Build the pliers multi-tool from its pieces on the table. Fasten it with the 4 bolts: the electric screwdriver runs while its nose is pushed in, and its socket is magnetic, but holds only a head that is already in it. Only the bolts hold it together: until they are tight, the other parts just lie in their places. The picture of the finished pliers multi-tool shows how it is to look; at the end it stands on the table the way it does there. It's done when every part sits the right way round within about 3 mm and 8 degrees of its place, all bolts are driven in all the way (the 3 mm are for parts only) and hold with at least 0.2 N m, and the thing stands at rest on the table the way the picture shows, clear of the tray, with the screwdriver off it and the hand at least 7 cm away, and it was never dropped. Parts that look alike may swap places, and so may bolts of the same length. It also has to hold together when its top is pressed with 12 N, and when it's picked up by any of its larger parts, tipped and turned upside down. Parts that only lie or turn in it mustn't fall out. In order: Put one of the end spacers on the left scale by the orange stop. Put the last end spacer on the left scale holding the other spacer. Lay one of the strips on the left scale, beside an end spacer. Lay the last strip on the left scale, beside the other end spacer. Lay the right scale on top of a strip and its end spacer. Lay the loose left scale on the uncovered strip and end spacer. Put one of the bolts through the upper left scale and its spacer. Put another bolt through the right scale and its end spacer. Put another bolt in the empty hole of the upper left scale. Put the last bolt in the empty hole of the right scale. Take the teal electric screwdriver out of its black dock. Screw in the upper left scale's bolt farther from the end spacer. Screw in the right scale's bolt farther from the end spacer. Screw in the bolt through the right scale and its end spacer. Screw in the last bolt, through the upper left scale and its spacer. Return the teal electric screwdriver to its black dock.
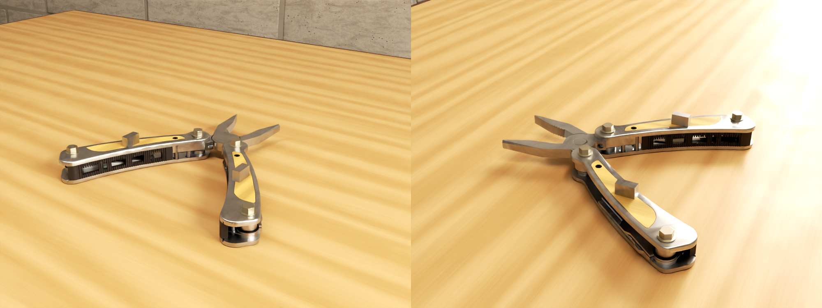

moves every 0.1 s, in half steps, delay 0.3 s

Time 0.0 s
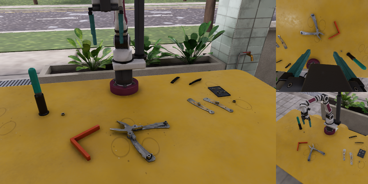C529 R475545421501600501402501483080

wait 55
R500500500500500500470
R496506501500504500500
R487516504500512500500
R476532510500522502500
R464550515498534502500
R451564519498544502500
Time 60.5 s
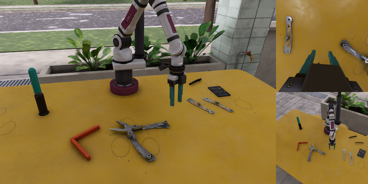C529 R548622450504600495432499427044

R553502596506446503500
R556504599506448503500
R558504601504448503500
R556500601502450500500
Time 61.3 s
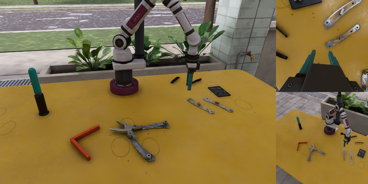C529 R571622490500600499500499400044

R552506600504458499500
R549506603504458499500
R544510600502462498500
R538514587502468498500
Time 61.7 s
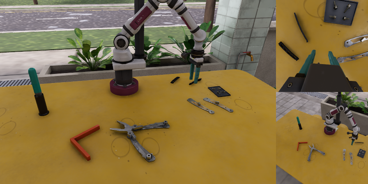C529 R582623511498600499532500405044

R527514569502474498500
R515512546502482498500
R507508526502490498500
R504504511
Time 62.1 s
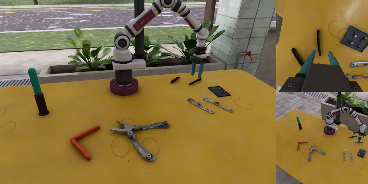C529 R590625530498600499555500417044

hold
hold
hold
hold
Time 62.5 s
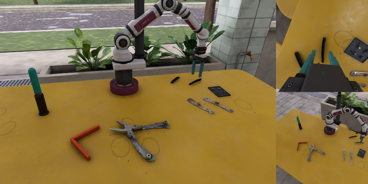C529 R591626535499600500561501420044

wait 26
R500500500500500500480
R500502498502500500500
R501504496504500503500
R501508494507500505500
R503512494511498508500
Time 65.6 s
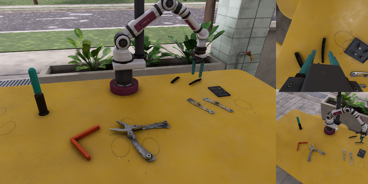C529 R591626535499600501560501420033

R505514495514498511500
R505516497514500511500
R503516496514500511500
R501516496513498509500
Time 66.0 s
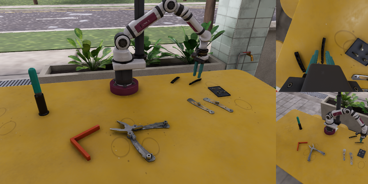C529 R592628534493599508561511421024

R500518498
R500520500504500503500
R500518502
R500512502
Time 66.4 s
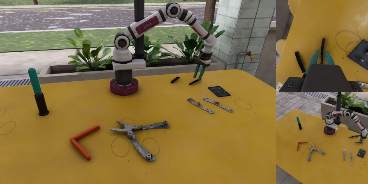C529 R592632533487598516560521423024

hold
R498502500
hold
R500500500500500500476
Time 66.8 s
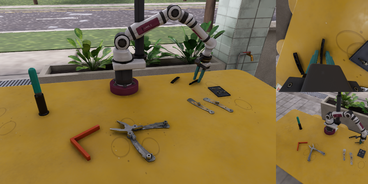C529 R592635534486598517560522423024

hold
hold
hold
hold
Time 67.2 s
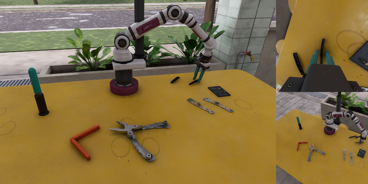C529 R592635534486598517560522423014

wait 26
R500498500
R500492498
R499484494500506500500
R491472484498518500500
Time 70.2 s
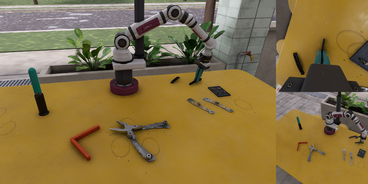C529 R592634534486598517560522423005

R481464470496532497500
R471462451494548499500
R460462433492562500500
R453468419492574500500
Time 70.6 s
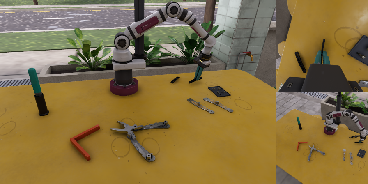C529 R590629530490598517550520416005

R448476412492580500500
R445486406491584502500
R442492403491588504500
R440494403491588506500
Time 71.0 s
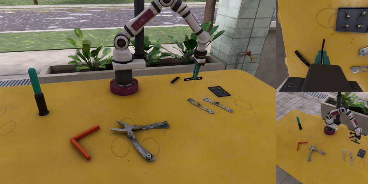C529 R582623514500599516503516401005

R440496403491588506500
R440500401493588507500
R440502401495590507500
R440502403495590507500
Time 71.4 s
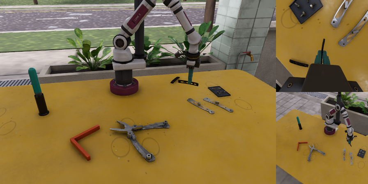C529 R570621494505599509443510418005

R442500403495590507500
R442500403496588507500
R444502401497588506500
R444504401497590506500
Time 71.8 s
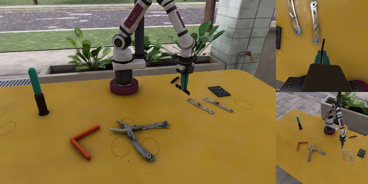C529 R558621473505600504405506469005

R444504403499588506500
R443502407499588504500
R445502408497588504500
R444502410497588504500
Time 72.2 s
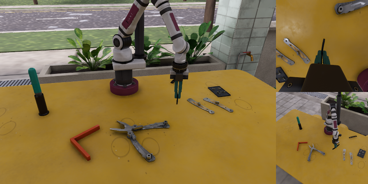C529 R546622453504600502405503531005

R442500409499588504500
R442498409499588504500
R443498407500588502500
R440500401498588502500
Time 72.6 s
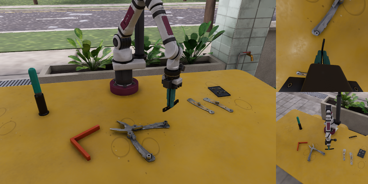C529 R534622434503600501442501582005

R440504399498588502500
R444504401498588502500
R447504408498586502500
R450508413498582502500
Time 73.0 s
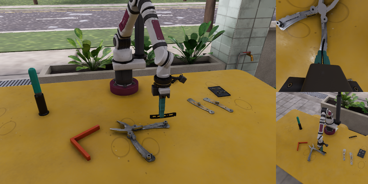C529 R521622414503600501502499600005

R453514417498576502500
R455518428498566502500
R463518442498552502500
R473514460498538502500
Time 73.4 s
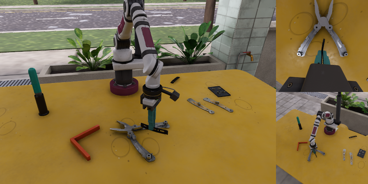C529 R510624396502600500557499582005

R486510477498524502500
R494506489
hold
hold
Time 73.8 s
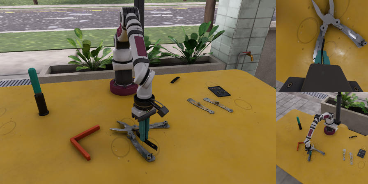C529 R505627387501600499579500562005

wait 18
R500506500
R500510502
R500512502
R500514500
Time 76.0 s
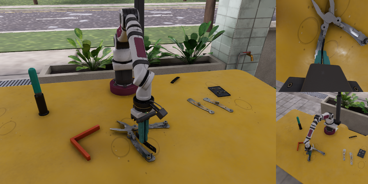C529 R504627387501600499579500561005

R500514500
R500512500
R498512500
R500512500
